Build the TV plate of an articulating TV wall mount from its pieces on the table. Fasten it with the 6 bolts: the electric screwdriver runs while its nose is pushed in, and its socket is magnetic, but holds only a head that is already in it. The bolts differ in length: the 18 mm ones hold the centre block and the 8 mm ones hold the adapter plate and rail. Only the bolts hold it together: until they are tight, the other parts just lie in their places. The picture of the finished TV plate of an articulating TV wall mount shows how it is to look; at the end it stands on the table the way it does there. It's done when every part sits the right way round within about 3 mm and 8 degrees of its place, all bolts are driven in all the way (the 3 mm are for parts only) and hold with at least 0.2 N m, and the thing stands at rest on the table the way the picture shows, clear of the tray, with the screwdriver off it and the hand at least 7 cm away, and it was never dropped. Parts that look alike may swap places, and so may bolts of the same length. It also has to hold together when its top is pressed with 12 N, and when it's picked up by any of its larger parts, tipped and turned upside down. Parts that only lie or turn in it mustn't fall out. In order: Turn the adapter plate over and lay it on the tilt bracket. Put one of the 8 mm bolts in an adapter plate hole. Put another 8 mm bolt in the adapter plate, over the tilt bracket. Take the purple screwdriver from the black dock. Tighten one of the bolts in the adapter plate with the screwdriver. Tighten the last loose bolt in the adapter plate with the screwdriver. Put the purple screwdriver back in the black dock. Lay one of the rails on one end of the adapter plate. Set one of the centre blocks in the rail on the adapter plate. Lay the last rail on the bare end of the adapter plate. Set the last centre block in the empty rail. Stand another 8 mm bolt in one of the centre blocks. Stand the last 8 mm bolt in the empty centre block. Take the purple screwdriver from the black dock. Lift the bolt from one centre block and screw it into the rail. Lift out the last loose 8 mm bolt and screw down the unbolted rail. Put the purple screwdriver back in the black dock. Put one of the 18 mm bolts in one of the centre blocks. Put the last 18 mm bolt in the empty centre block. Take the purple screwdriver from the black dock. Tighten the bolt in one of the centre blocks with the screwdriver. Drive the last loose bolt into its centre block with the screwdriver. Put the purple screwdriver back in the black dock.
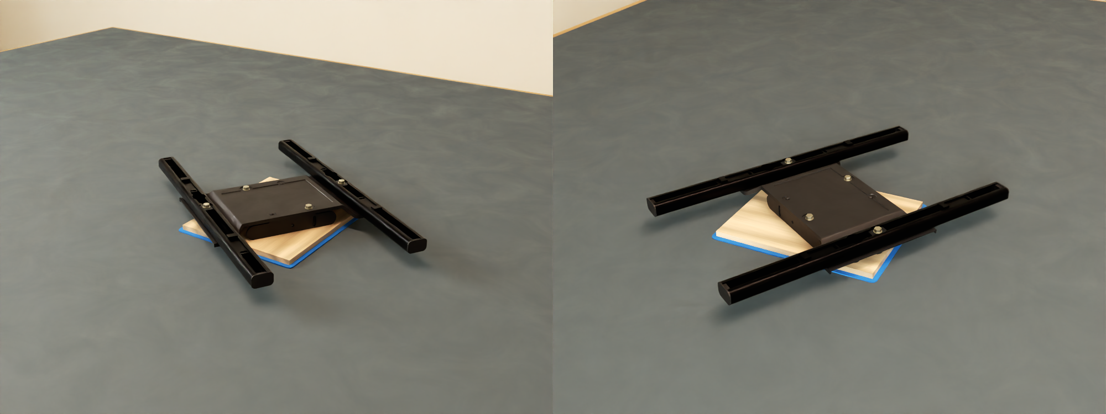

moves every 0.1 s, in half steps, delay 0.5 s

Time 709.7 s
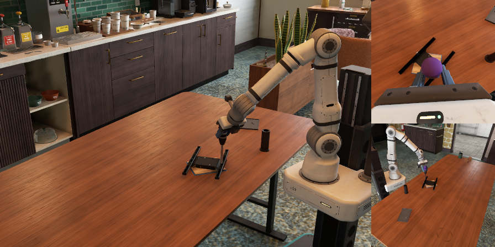C523 R539690668469579553587500550037e629585643

R500504500
R500510500
R500510500
R500508500
R502506499
R502506499
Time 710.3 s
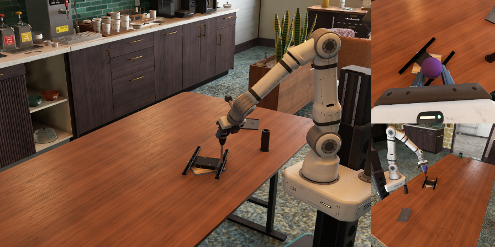C523 R539690668469579553587500550037e628585643

R502504499
R500504500
R500506500
hold
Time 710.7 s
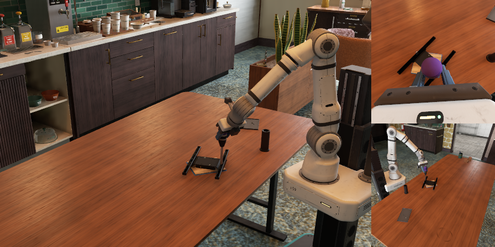C523 R539693668469579553587500550037e627585643

hold
hold
hold
hold
